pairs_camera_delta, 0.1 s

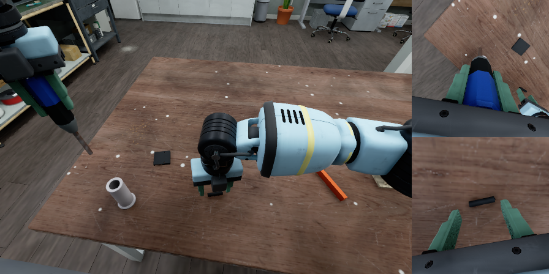R 24 140 497, 0 66 75, 99 -11 10, 60. L -284 -60 347, 0 67 74, 88 -35 31, 33. Base. Head 8 48. Camera 1265, 0 -67 -74

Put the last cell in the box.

R: position x=+1 y=+1 z=+2 | L: position x=+0 y=+0 z=-1 grip=-33 | base forward=+0 left=+0 turn_left=+0.0
